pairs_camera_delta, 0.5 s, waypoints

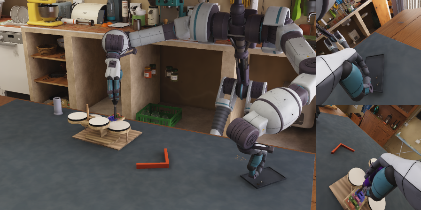R -198 -47 1726, 0 93 36, -11 36 -93, 25, tips 22 36 153, 33 81 155, 9 82 154. L 372 265 1399, 4 93 37, -54 33 -78, 0, tips 24 -45 133, 27 -72 135, 9 -54 93. Base. Camera 1547, 0 -93 -37

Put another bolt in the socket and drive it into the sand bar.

R: position x=+1 y=-2 z=+3 rotation rx=-0.1 ry=+0.0 rz=+0.0 grip=-15 thumb thumb_x=+1 thumb_y=+27 thumb_z=-9 index index_x=-2 index_y=-10 index_z=-3 middle middle_x=-1 middle_y=-16 middle_z=-6 | L: position x=+0 y=+0 z=+0 grip=+1 thumb thumb_x=+0 thumb_y=-1 thumb_z=+0 index index_x=+0 index_y=+0 index_z=+0 middle middle_x=+0 middle_y=+0 middle_z=+0 | base forward=+0 left=+0 turn_left=+0.0
